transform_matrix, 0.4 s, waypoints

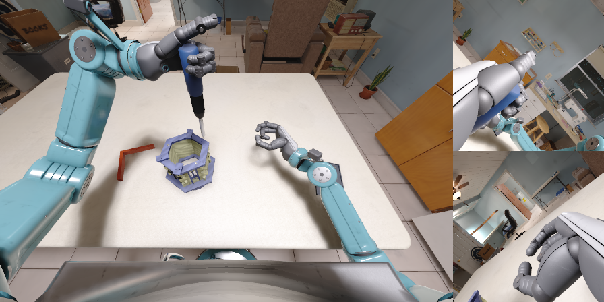R 492 -88 158, 19 98 -4, 98 -19 1, 4, tips 18 33 106, 18 61 108, 7 43 74. L 415 32 397, -73 -69 -1, -69 72 6, 0, tips 66 -94 79, 21 -45 80, 5 -41 77. Base. Head 0 55. Camera 167 0 526, 57 0 -82, 0 -100 0
right matrix: 0.002 0.982 0.191 0.492 0.041 -0.191 0.981 -0.088 0.999 0.006 -0.041 0.158; gripper: 0.004; thumb: 0.018 0.033 0.106; index: 0.018 0.061 0.108; middle: 0.007 0.043 0.074
left matrix: 0.039 -0.686 -0.726 0.415 -0.049 0.725 -0.687 0.032 0.998 0.063 -0.005 0.397; gripper: 0.000; thumb: 0.066 -0.094 0.079; index: 0.021 -0.045 0.080; middle: 0.005 -0.041 0.077
base: 0.000 0.000 0.000
head: 0.002 0.961

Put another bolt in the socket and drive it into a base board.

right matrix: 0.153 0.809 0.568 0.530 0.215 -0.588 0.780 -0.134 0.965 0.003 -0.264 0.159; middle: 0.007 0.044 0.073
left matrix: 0.031 -0.649 -0.760 0.431 -0.049 0.759 -0.649 0.118 0.998 0.057 -0.008 0.383; thumb: 0.065 -0.095 0.079; index: 0.022 -0.045 0.075; middle: 0.005 -0.042 0.072
